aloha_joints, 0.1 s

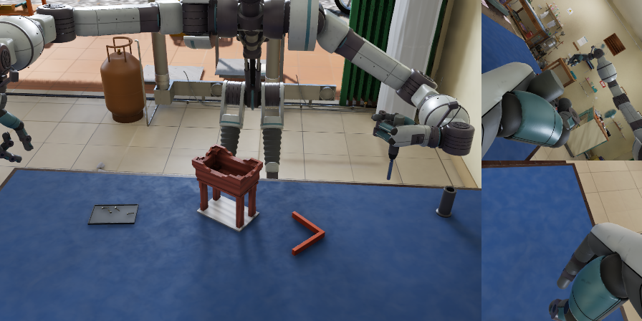R joints 127 65 -93 72 90 -83 48, 785 -577 1084, -24 40 -88, 72 -53 -44, 8, tips 22 38 153, 23 79 155, 9 55 93. L joints 29 60 5 94 150 -92 9, 502 404 1068, -65 -76 0, -76 65 2, 0, tips 48 -80 125, 30 -52 80, 7 -50 80. Torso joints 440. Base. Camera 1868 107 1803, -83 -7 -55, -8 100 0
[0.511, 1.043, 0.080, 1.638, 2.623, -1.608, 0.159, 0.00, 0.048, -0.080, 0.125, 0.030, -0.052, 0.080, 0.007, -0.050, 0.080, 2.208, 1.139, -1.624, 1.249, 1.577, -1.448, 0.840, 0.07, 0.022, 0.038, 0.153, 0.023, 0.079, 0.155, 0.009, 0.055, 0.093, 0.440, 0.000, 0.000, 0.000]

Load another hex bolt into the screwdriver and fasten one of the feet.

[0.511, 1.045, 0.082, 1.639, 2.620, -1.609, 0.156, 0.00, 0.045, -0.093, 0.115, 0.032, -0.056, 0.066, 0.007, -0.056, 0.073, 2.208, 1.140, -1.624, 1.251, 1.576, -1.448, 0.841, 0.07, 0.022, 0.038, 0.153, 0.024, 0.078, 0.154, 0.009, 0.054, 0.092, 0.440, 0.000, 0.004, 0.000]
